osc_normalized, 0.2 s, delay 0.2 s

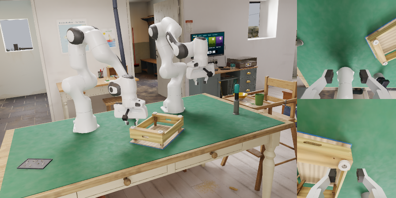R 432 -145 125, 0 0 -100, -64 -77 0, 40. L 427 354 300, 0 0 -100, 1 -100 0, 52. Camera 1746 -580 650, -89 37 -27, 40 91 -6

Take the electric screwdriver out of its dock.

[0.003, -0.270, -0.011, 0.004, 0.007, 0.019, 0.17, -0.040, 0.264, -0.014, -0.006, 0.001, 0.029, -0.28]
